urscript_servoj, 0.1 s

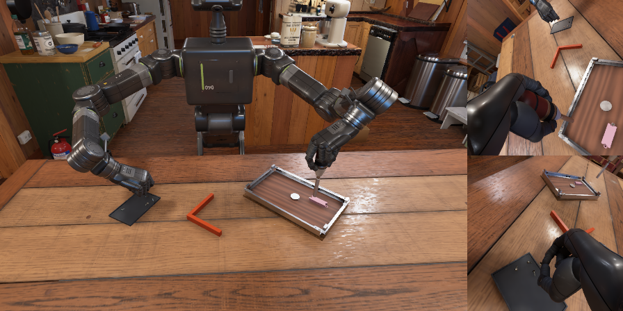R joints 77 47 -80 67 120 -85 -72, 483 -265 69, -26 -1 -97, -3 100 0, 0, tips 17 39 106, 19 52 108, 7 45 63, -10 43 56, -22 42 51. L joints 73 34 -29 61 82 -104 -60, 576 280 223, 0 0 -100, -18 98 0, 28, tips 15 -24 124, 24 -67 126, 6 -67 125, -10 -43 56, -22 -42 51. Torso joints 250. Base. Camera 1194 1 658, -84 5 -54, 5 100 0
servoj([1.3370, 0.8164, -1.3891, 1.1651, 2.0864, -1.4896, -1.2526]) # right
rq_move(255) # right
set_thumb([0.017, 0.039, 0.106]) # right
set_index([0.019, 0.052, 0.108]) # right
set_middle([0.007, 0.045, 0.063]) # right
set_ring([-0.010, 0.043, 0.056]) # right
set_little([-0.022, 0.042, 0.051]) # right
servoj([1.2817, 0.5891, -0.5034, 1.0705, 1.4339, -1.8215, -1.0516]) # left
rq_move(181) # left
set_thumb([0.015, -0.024, 0.124]) # left
set_index([0.024, -0.067, 0.126]) # left
set_middle([0.006, -0.067, 0.125]) # left
set_ring([-0.010, -0.043, 0.056]) # left
set_little([-0.022, -0.042, 0.051]) # left
set_torso([0.250])
set_base([0.000, 0.000, 0.0000])

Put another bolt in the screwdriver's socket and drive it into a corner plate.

servoj([1.3216, 0.8755, -1.3713, 1.2697, 2.0861, -1.3712, -1.0703]) # right
set_thumb([0.020, 0.055, 0.096]) # right
set_index([0.023, 0.037, 0.097]) # right
set_little([-0.021, 0.041, 0.051]) # right
servoj([1.2791, 0.5880, -0.4928, 1.1017, 1.4427, -1.8204, -1.0143]) # left
rq_move(222) # left
set_thumb([0.018, -0.054, 0.114]) # left
set_index([0.021, -0.049, 0.119]) # left
set_middle([0.005, -0.054, 0.120]) # left
set_base([0.000, 0.000, -0.0001])
